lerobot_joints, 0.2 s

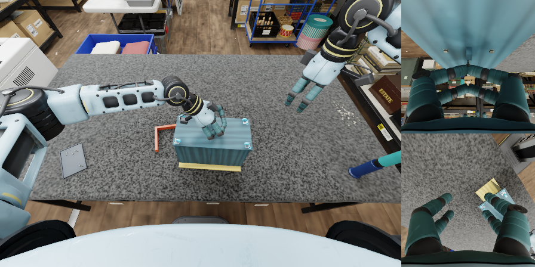R joints 90 64 -75 107 -86 103 89, 453 -290 1100, 1 0 -100, -70 71 -1, 56, tips 18 -36 131, 19 36 131, -19 36 131, -19 -36 131. L joints 78 29 -94 98 -80 44 56, 436 -77 972, -4 -67 -74, 100 -7 0, 0, tips 19 6 109, 19 -6 109, -19 -6 109, -19 6 109. Torso joints 754. Base. Head 0 58. Camera 123 -1 1440, 53 0 -85, 0 -100 0
{"right_j1.pos": 89.5, "right_j2.pos": 64.1, "right_j3.pos": -75.3, "right_j4.pos": 106.9, "right_j5.pos": -86.4, "right_j6.pos": 103.4, "right_j7.pos": 88.5, "right_grip.pos": 50, "right_thumb_x.pos": 18.3, "right_thumb_y.pos": -35.9, "right_thumb_z.pos": 131.4, "right_index_x.pos": 18.6, "right_index_y.pos": 36.0, "right_index_z.pos": 131.0, "right_middle_x.pos": -18.6, "right_middle_y.pos": 36.0, "right_middle_z.pos": 131.1, "right_ring_x.pos": -18.6, "right_ring_y.pos": -36.2, "right_ring_z.pos": 131.1, "left_j1.pos": 78.0, "left_j2.pos": 29.0, "left_j3.pos": -94.3, "left_j4.pos": 98.4, "left_j5.pos": -80.1, "left_j6.pos": 44.0, "left_j7.pos": 56.2, "left_grip.pos": 0, "left_thumb_x.pos": 18.6, "left_thumb_y.pos": 5.5, "left_thumb_z.pos": 108.7, "left_index_x.pos": 18.6, "left_index_y.pos": -6.4, "left_index_z.pos": 108.9, "left_middle_x.pos": -18.6, "left_middle_y.pos": -5.6, "left_middle_z.pos": 108.7, "left_ring_x.pos": -18.6, "left_ring_y.pos": 5.8, "left_ring_z.pos": 108.7, "t1.pos": 754.3, "forward.pos": 0.0, "left.pos": 0.0, "turn_left.pos": 0.0, "pan.pos": 0.1, "tilt.pos": 58.1}

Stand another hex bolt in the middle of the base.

{"right_j1.pos": 89.5, "right_j2.pos": 64.0, "right_j3.pos": -75.3, "right_j4.pos": 106.9, "right_j5.pos": -86.4, "right_j6.pos": 103.4, "right_j7.pos": 88.5, "right_grip.pos": 50, "right_thumb_x.pos": 18.3, "right_thumb_y.pos": -35.7, "right_thumb_z.pos": 131.3, "right_index_x.pos": 18.6, "right_index_y.pos": 36.3, "right_index_z.pos": 131.0, "right_middle_x.pos": -18.6, "right_middle_y.pos": 36.3, "right_middle_z.pos": 131.1, "right_ring_x.pos": -18.6, "right_ring_y.pos": -36.1, "right_ring_z.pos": 131.2, "left_j1.pos": 77.6, "left_j2.pos": 28.9, "left_j3.pos": -94.5, "left_j4.pos": 98.1, "left_j5.pos": -80.2, "left_j6.pos": 43.7, "left_j7.pos": 55.9, "left_grip.pos": 0, "left_thumb_x.pos": 18.6, "left_thumb_y.pos": 1.9, "left_thumb_z.pos": 106.1, "left_index_x.pos": 18.6, "left_index_y.pos": -0.6, "left_index_z.pos": 104.4, "left_middle_x.pos": -18.6, "left_middle_y.pos": -0.2, "left_middle_z.pos": 104.9, "left_ring_x.pos": -18.6, "left_ring_y.pos": 0.5, "left_ring_z.pos": 104.9, "t1.pos": 754.3, "forward.pos": 0.0, "left.pos": 0.0, "turn_left.pos": 0.0, "pan.pos": 0.0, "tilt.pos": 58.0}
